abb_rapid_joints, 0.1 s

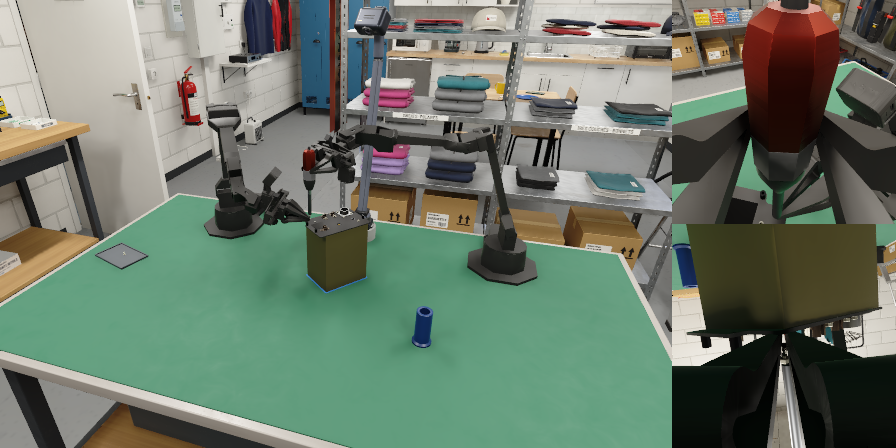R joints 36 1 124 93 57 61, 291 -93 957, -11 96 -28, -99 -9 6, 2. L joints 82 20 69 -67 55 -104, 288 -81 1100, 83 -48 -30, -50 -86 1, 33. Camera 1341 318 1507, -85 -26 -45, -29 96 0
T_ROB_R: MoveAbsJ [35.7,1.5,123.9,93.3,57.1,61.4], vmax, fine, tool0;
T_ROB_R: g_MoveTo 1.7;
T_ROB_L: MoveAbsJ [82.4,19.7,68.5,-67.5,54.8,-104.5], vmax, fine, tool0;
T_ROB_L: g_MoveTo 32.7;

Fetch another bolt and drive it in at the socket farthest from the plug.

T_ROB_R: g_MoveTo 0.0;
T_ROB_L: MoveAbsJ [82.4,19.4,69.3,-68.2,54.2,-103.5], vmax, fine, tool0;
T_ROB_L: g_MoveTo 22.4;
